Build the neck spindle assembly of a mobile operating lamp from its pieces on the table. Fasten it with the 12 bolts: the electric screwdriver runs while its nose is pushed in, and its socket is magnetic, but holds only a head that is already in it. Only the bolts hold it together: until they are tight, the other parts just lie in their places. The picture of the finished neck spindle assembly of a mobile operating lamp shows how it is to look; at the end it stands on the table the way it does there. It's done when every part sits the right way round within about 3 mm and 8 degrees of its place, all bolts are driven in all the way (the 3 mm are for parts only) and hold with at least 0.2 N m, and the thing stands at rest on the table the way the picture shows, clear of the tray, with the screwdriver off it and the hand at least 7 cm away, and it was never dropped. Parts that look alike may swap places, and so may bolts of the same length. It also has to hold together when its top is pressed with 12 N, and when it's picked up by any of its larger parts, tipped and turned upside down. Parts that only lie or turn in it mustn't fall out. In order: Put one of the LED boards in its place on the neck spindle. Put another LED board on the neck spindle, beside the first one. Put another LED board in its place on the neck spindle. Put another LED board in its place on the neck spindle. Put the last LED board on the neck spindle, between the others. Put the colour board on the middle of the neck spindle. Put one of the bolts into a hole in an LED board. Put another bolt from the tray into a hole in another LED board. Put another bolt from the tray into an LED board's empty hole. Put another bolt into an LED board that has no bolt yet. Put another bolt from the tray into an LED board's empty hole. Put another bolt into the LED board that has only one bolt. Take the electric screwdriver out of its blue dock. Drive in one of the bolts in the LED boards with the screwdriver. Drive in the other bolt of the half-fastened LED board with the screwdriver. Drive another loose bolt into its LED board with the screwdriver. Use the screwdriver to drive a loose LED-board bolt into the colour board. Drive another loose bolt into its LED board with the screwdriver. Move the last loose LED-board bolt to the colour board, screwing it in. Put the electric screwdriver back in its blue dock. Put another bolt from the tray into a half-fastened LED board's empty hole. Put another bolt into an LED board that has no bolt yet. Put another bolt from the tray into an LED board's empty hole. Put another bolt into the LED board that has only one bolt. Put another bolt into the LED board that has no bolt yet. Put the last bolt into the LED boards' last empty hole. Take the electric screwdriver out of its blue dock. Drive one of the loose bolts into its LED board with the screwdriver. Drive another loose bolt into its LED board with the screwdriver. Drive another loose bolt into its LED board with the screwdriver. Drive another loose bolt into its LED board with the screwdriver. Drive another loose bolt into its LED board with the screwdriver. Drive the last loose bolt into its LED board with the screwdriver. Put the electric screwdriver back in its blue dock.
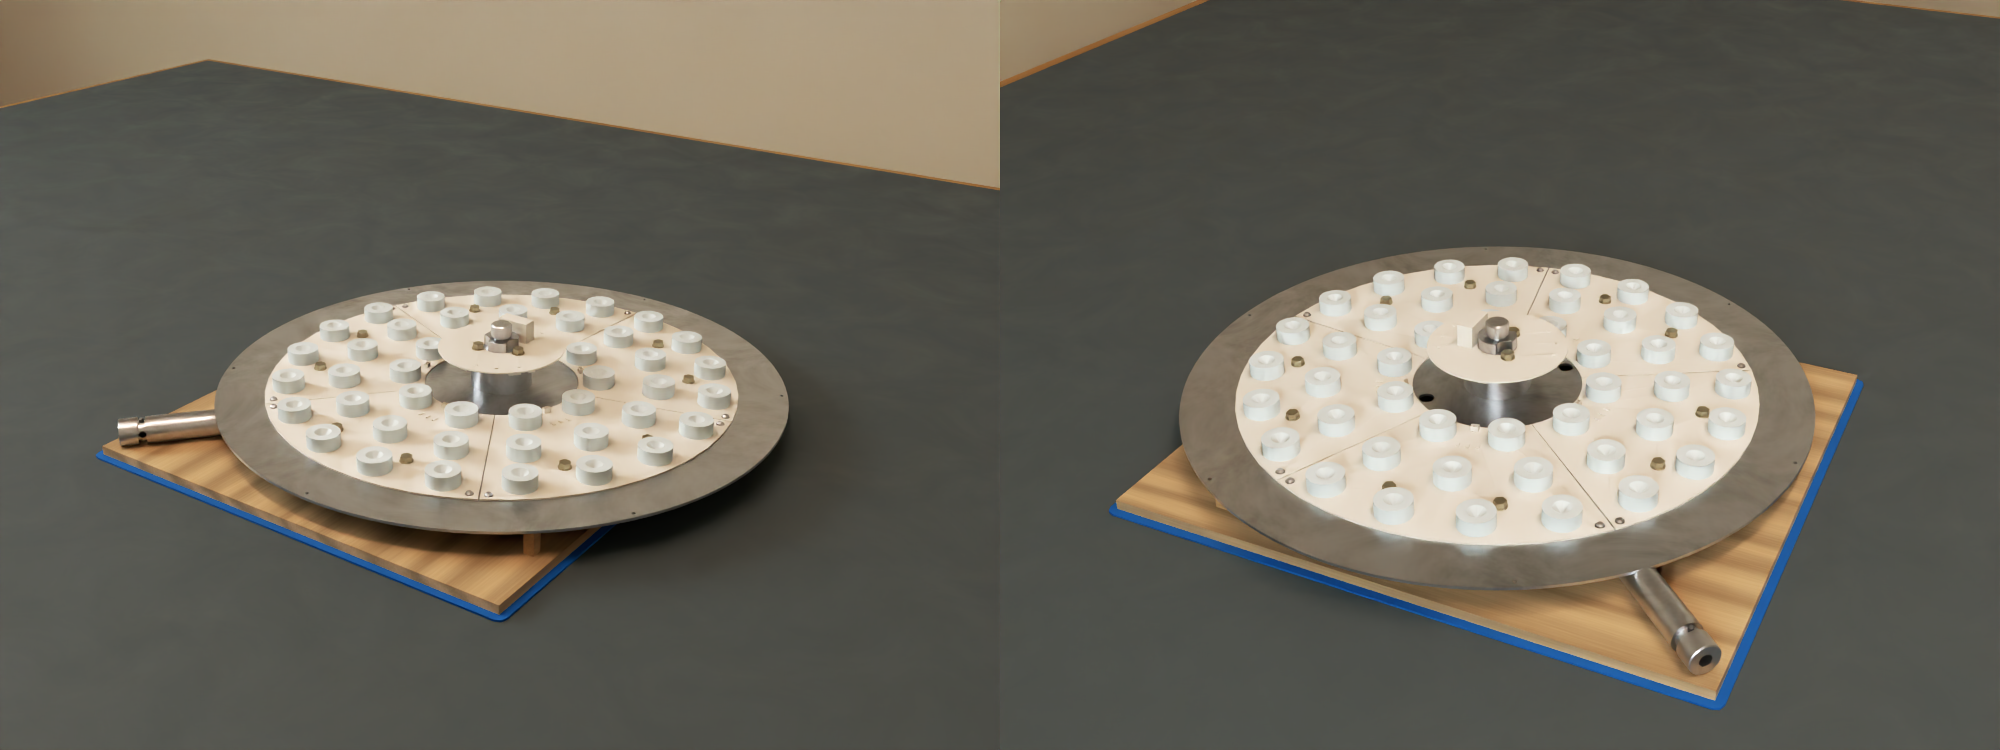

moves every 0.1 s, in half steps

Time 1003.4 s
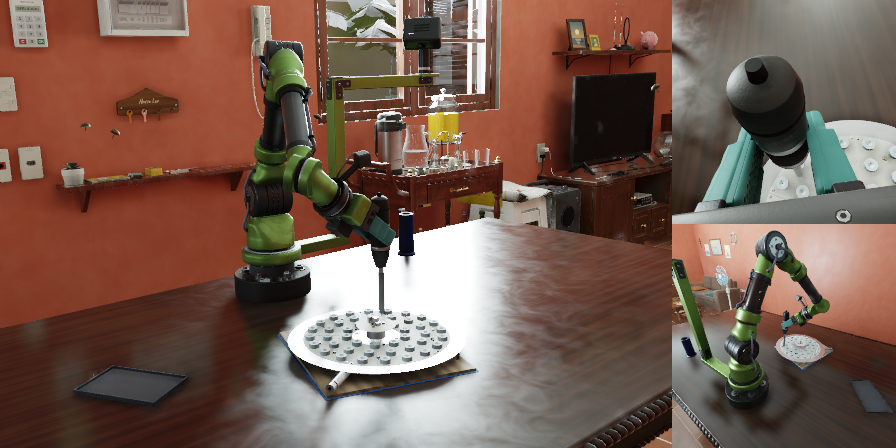C513 R518577561559560554567501426036e474495590

hold
hold
hold
hold
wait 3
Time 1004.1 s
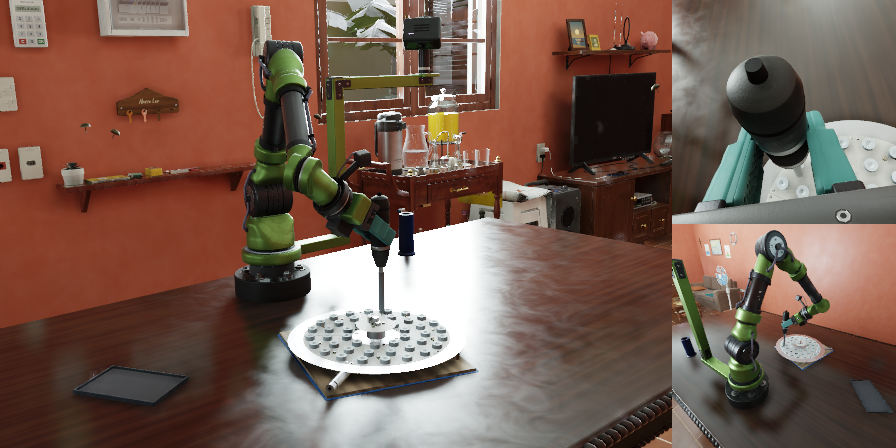C513 R518576561559560554567501426036e474495591

hold
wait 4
R498504499
R498506499
R498508499
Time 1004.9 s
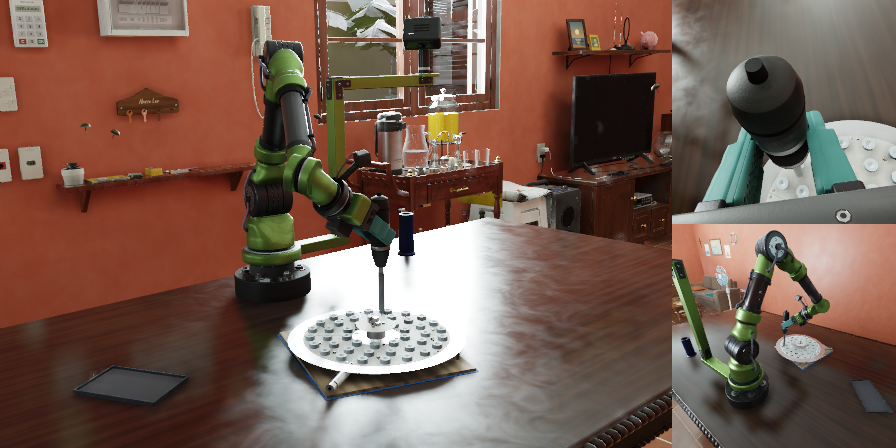C513 R518577561559560554567501426036e474495590

R500506497
hold
hold
R498504499
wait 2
R500504500
